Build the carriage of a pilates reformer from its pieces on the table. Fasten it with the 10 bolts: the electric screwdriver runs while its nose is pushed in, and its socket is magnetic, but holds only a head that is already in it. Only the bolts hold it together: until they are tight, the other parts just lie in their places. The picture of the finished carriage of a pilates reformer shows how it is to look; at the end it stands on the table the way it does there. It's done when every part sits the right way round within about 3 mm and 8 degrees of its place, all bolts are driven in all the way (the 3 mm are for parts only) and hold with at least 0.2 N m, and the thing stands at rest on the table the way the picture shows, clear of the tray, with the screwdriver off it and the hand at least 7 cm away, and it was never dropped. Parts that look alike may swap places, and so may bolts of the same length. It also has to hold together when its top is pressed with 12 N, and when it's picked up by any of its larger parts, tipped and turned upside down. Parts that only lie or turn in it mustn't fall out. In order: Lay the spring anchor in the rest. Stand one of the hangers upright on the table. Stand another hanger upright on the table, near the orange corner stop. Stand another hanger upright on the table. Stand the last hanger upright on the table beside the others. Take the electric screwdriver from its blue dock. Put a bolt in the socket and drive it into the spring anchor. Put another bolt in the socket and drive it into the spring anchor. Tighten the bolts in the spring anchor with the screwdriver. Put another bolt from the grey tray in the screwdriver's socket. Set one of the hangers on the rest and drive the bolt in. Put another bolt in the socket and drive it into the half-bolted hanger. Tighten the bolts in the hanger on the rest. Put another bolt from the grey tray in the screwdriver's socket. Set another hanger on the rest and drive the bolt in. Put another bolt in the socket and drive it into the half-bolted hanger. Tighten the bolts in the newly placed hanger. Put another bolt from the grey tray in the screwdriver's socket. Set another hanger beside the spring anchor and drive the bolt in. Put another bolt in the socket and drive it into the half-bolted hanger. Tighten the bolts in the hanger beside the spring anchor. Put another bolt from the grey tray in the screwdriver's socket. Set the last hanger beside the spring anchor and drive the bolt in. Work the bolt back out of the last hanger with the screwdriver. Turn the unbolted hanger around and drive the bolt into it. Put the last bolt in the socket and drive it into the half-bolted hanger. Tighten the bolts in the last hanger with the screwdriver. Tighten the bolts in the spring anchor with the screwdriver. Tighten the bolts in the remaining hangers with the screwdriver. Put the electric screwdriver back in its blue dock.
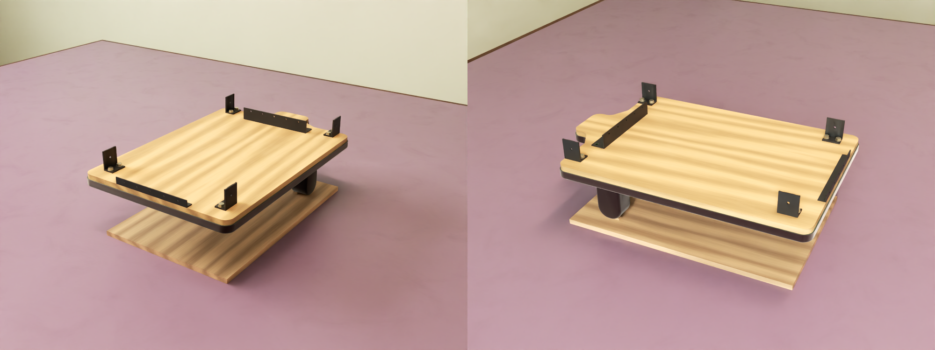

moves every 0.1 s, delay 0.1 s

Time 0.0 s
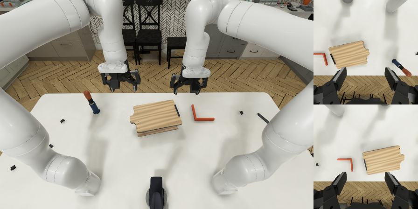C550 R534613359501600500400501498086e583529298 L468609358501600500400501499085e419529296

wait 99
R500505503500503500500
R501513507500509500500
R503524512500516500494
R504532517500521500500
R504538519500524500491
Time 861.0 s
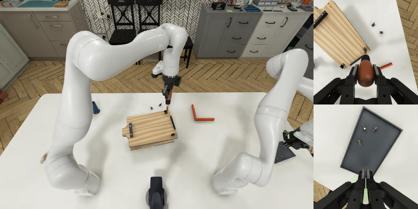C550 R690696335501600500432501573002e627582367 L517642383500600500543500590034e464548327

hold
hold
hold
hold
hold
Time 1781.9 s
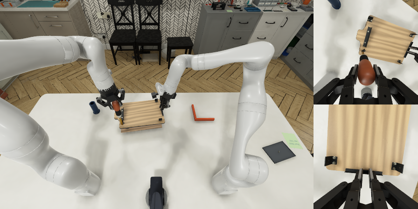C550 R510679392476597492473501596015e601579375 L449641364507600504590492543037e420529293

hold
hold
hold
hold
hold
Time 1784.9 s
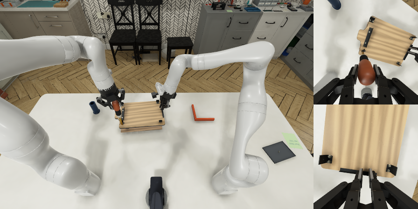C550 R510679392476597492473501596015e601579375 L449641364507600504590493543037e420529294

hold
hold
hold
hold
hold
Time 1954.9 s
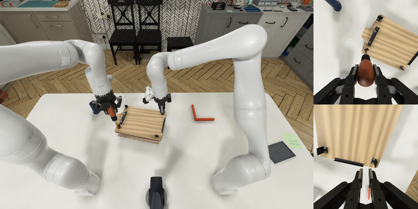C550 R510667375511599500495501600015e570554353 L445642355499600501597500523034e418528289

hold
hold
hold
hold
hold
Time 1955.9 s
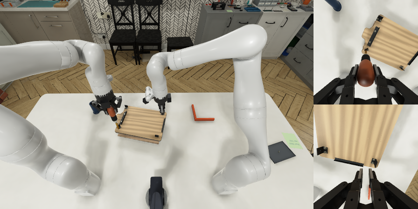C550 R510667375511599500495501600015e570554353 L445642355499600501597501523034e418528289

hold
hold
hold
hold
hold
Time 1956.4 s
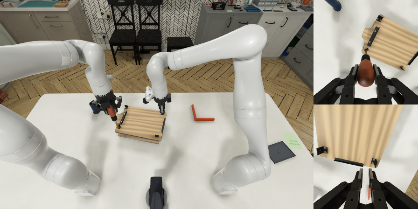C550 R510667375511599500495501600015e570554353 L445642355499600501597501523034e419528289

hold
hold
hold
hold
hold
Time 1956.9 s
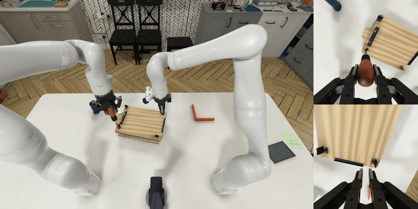C550 R510667375511599500495501600015e570554353 L445642355499600501597501523034e418528289

hold
hold
hold
hold
hold
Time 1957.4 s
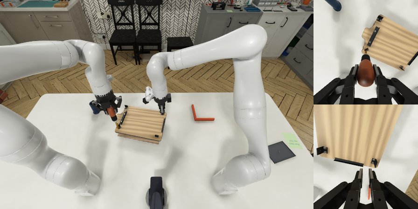C550 R510667375511599500495501600015e570554353 L445642355499600501597501523034e419528289

hold
hold
hold
hold
hold
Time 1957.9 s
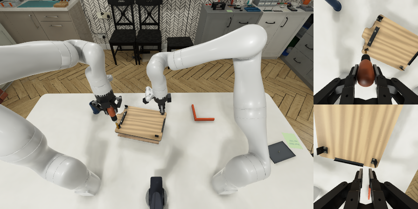C550 R510667375511599500495501600015e570554353 L445642355499600501597501523034e419528289

hold
hold
hold
hold
hold
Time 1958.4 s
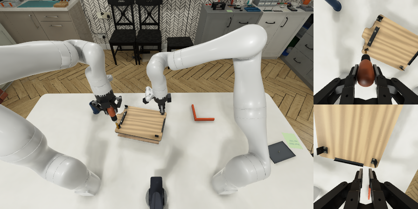C550 R510667375511599500495501600015e570554353 L445642355499600501597501523034e419528289

hold
hold
hold
R499500500500500501504
R493499497500501508500
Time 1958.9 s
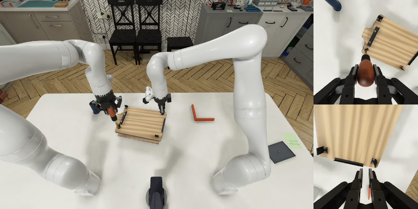C550 R510667375511599500495501600015e570554353 L445642355499600501597501523034e419528289

R488497495501502515503
R485494493501502518500
R484493492501502520500
R483494493501503521500
R484494493501503520503
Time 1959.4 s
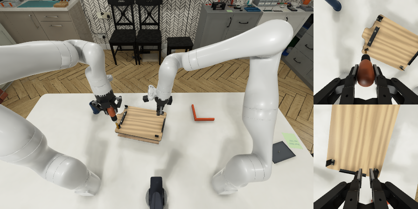C550 R504665372483599502499498600018e581549349 L445642355499600501597501523034e419528289

R484494493501502520500e532500497
R484495493501502520505
R485495493501502519500
R484494492501502518500
R485495492500502518500
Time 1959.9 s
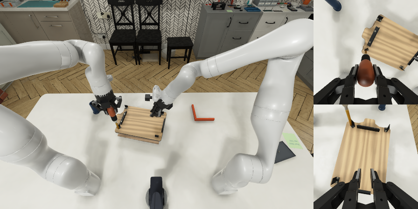C550 R496662368454589505503496600023e596548347 L445642355499600501597501523034e419528289

R485495492500502518500
R486494493501502516500
R485493492501502515503
R485494493500502515500
R484493492500502514500
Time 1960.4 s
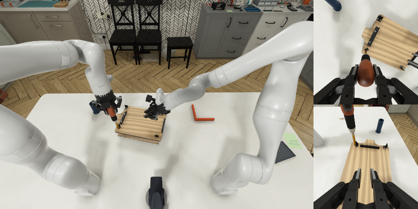C550 R487659364429570509509497600023e602551349 L445642355499600501597501523034e419528289

R482493491501502514500
R480492490501501514500
R480492490501501513500
R478492490501502512500
R477494488501502512500
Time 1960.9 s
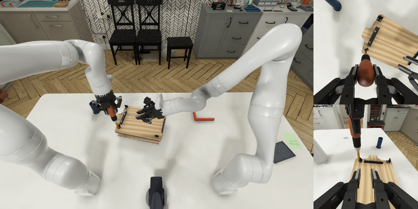C550 R477655359414550512512498599026e597555355 L445642355499600501597501523034e419528289

R476494488501502512500
R476495488501502512500
R476497489501502511500
R484506493500501507500
R493515497
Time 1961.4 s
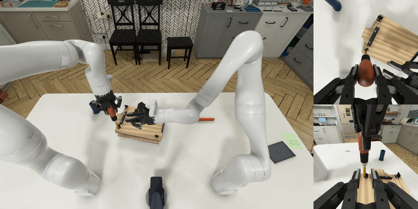C550 R465653353406531515515499599026e580564366 L445642355499600501597501523034e419528289

R496516500
R493514500
R491513501
R492515502
R492514503
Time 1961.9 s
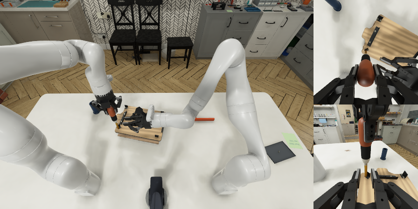C550 R461661353406530515516500599026e572575373 L445642355499600501597501523034e419528289

R492514501
R492512502
R493511501
hold
R499502501
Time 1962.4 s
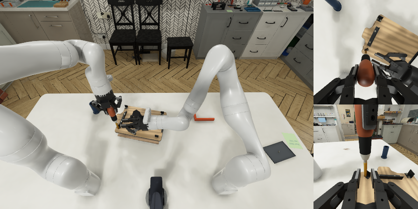C550 R458667354406530515515500599026e567582377 L445642355499600501597501523034e419528289

hold
hold
hold
hold
hold
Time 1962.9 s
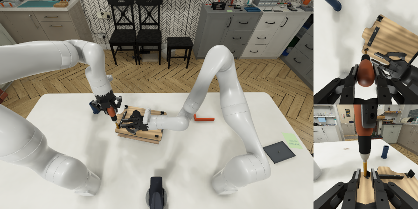C550 R457667354406530515516500599026e566583377 L445642355499600501597501523034e419528289

hold
hold
hold
hold
hold
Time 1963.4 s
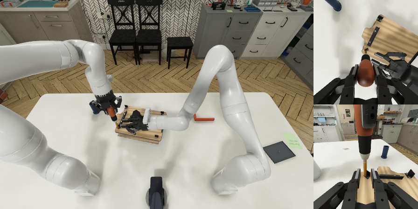C550 R457667354406530515516500599026e566583377 L445642355499600501597501523034e419528289

hold
hold
hold
hold
hold
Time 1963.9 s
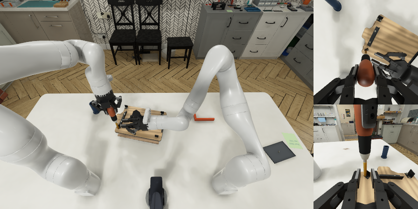C550 R457667354406530515516500599026e566583377 L445642355499600501597501523034e419528289

hold
hold
hold
hold
hold
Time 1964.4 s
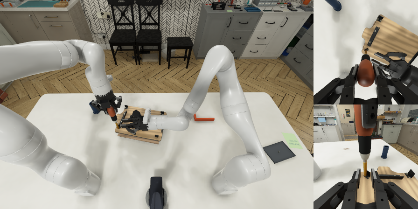C550 R457667354406530515516500599026e566583377 L445642355499600501597501523034e419528289

hold
hold
hold
hold
hold
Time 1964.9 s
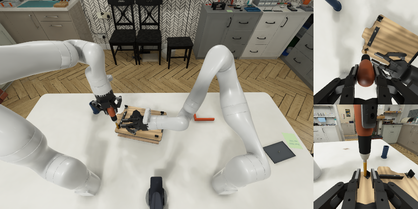C550 R457667354406530515516500599026e566583377 L445642355499600501597501523034e419528289

hold
hold
hold
hold
hold
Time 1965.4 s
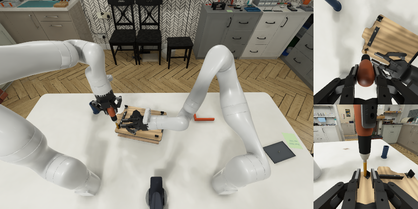C550 R457667354406530515516500599026e566583377 L445642355499600501597501523034e419528289

hold
hold
hold
hold
hold
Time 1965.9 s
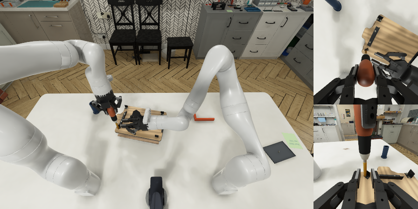C550 R457667354406530515516500599026e566583377 L445642355499600501597501523034e419528289

hold
hold
hold
hold
hold
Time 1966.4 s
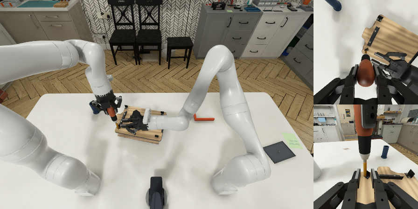C550 R457667354406530515516500599026e566583377 L445642355499600501597501523034e419528289

hold
hold
hold
hold
hold
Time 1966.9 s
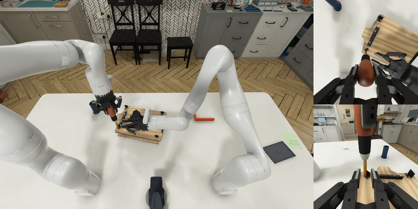C550 R457667354406530515516500599026e566583377 L445642355499600501597501523034e419528289

hold
hold
hold
hold
hold
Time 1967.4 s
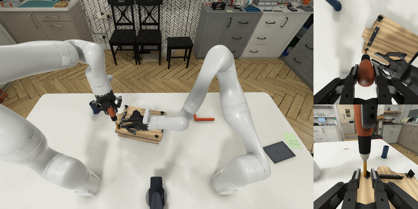C550 R457667354406530515516500599026e566583377 L445642355499600501597501523034e419528289

hold
hold
hold
hold
hold
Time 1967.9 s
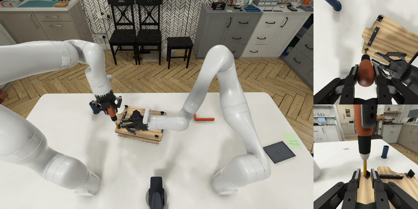C550 R457667354406530515516500599026e566583377 L445642355499600501597501523034e418528289

hold
R498501500
R494502500
R490503501
R489503501
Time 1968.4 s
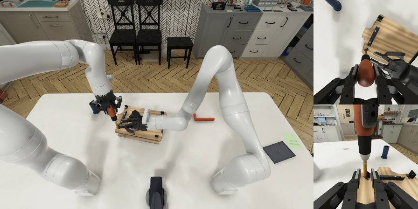C550 R456668354406530515516500599026e565583377 L445642355499600501597501523034e419528289

R490503501
R490503502
R490503502
R490502501
R490502501
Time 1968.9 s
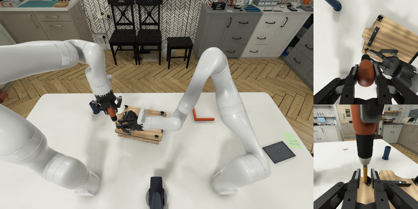C550 R451670355406530515515500599026e561585377 L445642355499600501597501523034e419528289

R490502501
R492502502
R496501501
hold
hold
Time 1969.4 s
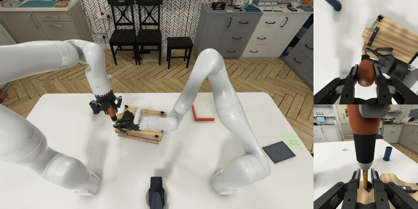C550 R446671356406530515516500599026e557586376 L445642355499600501597501523034e419528289

hold
hold
hold
hold
hold
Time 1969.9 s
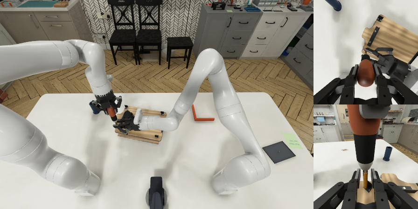C550 R446670356406530515516500599026e557586376 L445642355499600500597501523034e419528289

hold
hold
hold
hold
R500500500500503500500
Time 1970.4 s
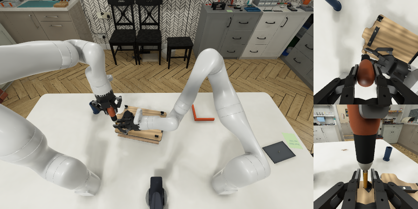C550 R446670356406530515516500599026e557586376 L445642355499600500597501523034e419528289

R500500500500506500500
R499500498500508500500
R499501500501509500500
R499501499501509500500
R500501500500509500500
